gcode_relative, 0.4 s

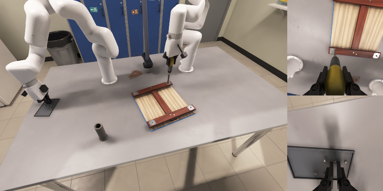R 221 -737 30, 1 10 -99, -99 15 0, 8. L 257 89 224, -1 0 -100, 30 -95 0, 34. Camera 940 -231 658, -69 14 -71, 22 98 -2

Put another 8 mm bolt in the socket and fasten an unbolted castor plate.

T1 G91 G1 X0.5 Y-0.5 Z-1.7 A0.0 B0.0 C0.0 S2.9
T2 G91 G1 X0.0 Y0.0 Z0.0 A0.0 B0.0 C0.0 S0.0
